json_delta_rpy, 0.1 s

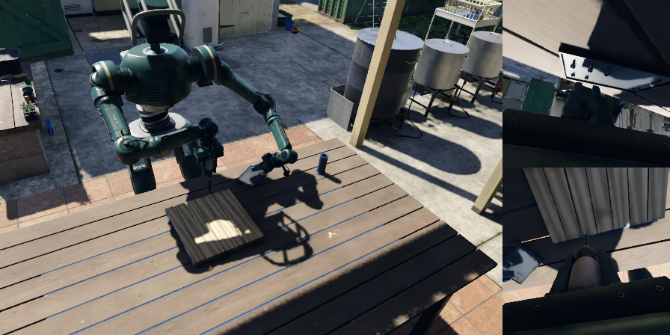R 381 53 158, 1 0 -100, -7 -100 0, 34. L 329 329 36, -68 -34 -65, 45 -89 0, 15. Base. Camera 1442 -494 1104, -64 46 -61, 54 84 6

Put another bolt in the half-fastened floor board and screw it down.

{"right": {"position": {"x": -0.2, "y": 0.0, "z": -1.5}, "grip": 0.22}, "left": {"position": {"x": -4.2, "y": -1.1, "z": -3.3}}}
